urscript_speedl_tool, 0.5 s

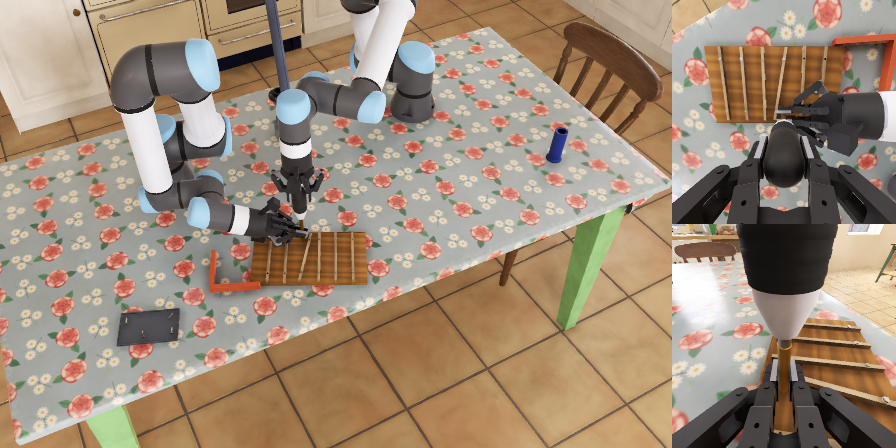R -120 1336 1212, 91 40 12, 13 0 -99, 10. L -111 1199 1212, 0 100 -5, -100 0 -1, 35. Camera 2151, -1 73 68, 100 1 0

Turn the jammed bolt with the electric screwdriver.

speedl(in_tool([-0.002, 0.003, 0.000, 0.23, 0.00, -0.09]), a=5) # right
rq_move(255) # right
speedl(in_tool([0.000, 0.000, 0.000, 0.00, 0.00, 0.00]), a=5) # left
rq_move(179) # left
